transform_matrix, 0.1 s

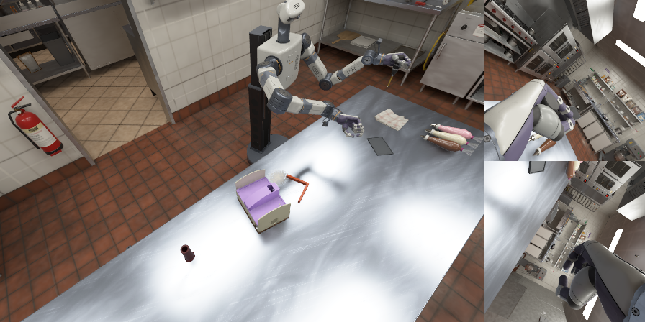R 659 -297 225, 66 -73 -19, 74 67 -2, 4, tips 17 33 107, 18 60 108, 6 43 74, -10 40 66, -22 39 59. L 717 271 381, 84 -54 3, -54 -84 -5, 0, tips 17 -28 123, 21 -41 122, 5 -41 122, -10 -39 74, -22 -38 72. Base. Camera 748 -1311 1075, -43 50 -75, 81 59 -7
right matrix: -0.142 0.741 0.656 0.659 0.127 0.671 -0.731 -0.297 -0.982 -0.021 -0.189 0.225; gripper: 0.004; thumb: 0.017 0.033 0.107; index: 0.018 0.060 0.108; middle: 0.006 0.043 0.074; ring: -0.010 0.040 0.066; little: -0.022 0.039 0.059
left matrix: -0.052 -0.538 0.841 0.717 -0.031 -0.841 -0.540 0.271 0.998 -0.054 0.027 0.381; gripper: 0.000; thumb: 0.017 -0.028 0.123; index: 0.021 -0.041 0.122; middle: 0.005 -0.041 0.122; ring: -0.010 -0.039 0.074; little: -0.022 -0.038 0.072
base: 0.000 0.000 0.000

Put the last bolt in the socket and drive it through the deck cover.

right matrix: -0.141 0.741 0.657 0.658 0.128 0.671 -0.730 -0.298 -0.982 -0.019 -0.190 0.226; gripper: 0.003; little: -0.021 0.039 0.059
left matrix: -0.047 -0.537 0.842 0.716 -0.035 -0.842 -0.539 0.270 0.998 -0.055 0.021 0.383; thumb: 0.017 -0.031 0.123; index: 0.020 -0.037 0.120; middle: 0.005 -0.040 0.122; ring: -0.010 -0.040 0.066; little: -0.022 -0.039 0.060
base: -0.011 -0.043 -0.058
